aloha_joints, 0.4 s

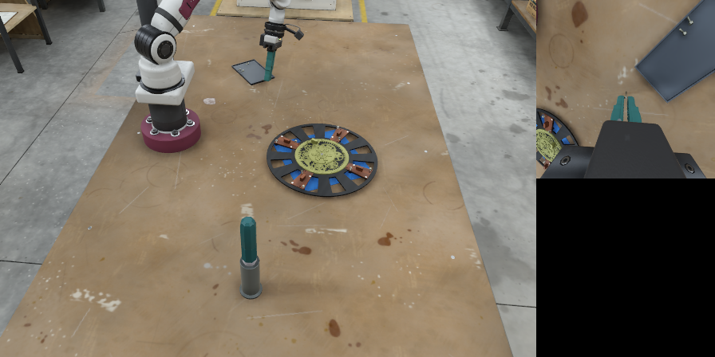R joints -51 49 89 -25 69 -131, 259 285 806, -12 -28 -95, 22 93 -30, 6. Camera 385 -996 1563, -7 72 -69, 100 10 0
[-0.889, 0.849, 1.559, -0.432, 1.209, -2.279, 0.08]

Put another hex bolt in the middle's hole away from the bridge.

[-0.773, 0.871, 1.598, -0.735, 1.319, -1.945, 0.00]
